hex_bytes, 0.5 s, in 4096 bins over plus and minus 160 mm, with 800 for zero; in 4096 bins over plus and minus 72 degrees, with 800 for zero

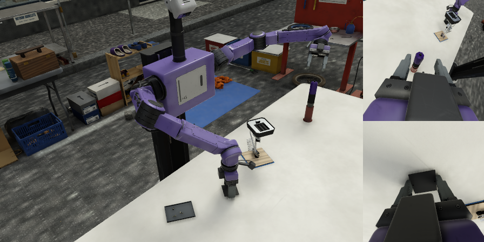R 121 926 862, 0 100 0, -9 0 100, 64. L 639 645 1395, -35 56 -75, -93 -10 36, 63. Base. Camera 1700, -5 55 83, 100 9 0

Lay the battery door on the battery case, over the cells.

8008008008008008005C43E477EA5C7FB8BE8795BA800800800
